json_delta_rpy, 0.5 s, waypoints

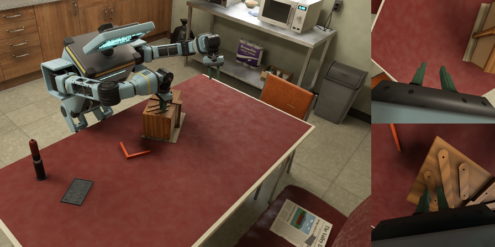R 454 111 182, 0 -1 -100, -97 26 0, 18. L 532 451 302, 24 1 -97, -85 -48 -21, 34. Base. Camera 1471 -956 1174, -50 63 -59, 74 67 8

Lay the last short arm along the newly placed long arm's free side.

{"right": {"position": {"x": -0.2, "y": 0.0, "z": 0.0}, "grip": 0.30}, "left": {"position": {"x": -0.2, "y": -0.1, "z": 0.4}}, "base": {"forward": -0.1, "left": -0.2, "turn_left": 0.0}}
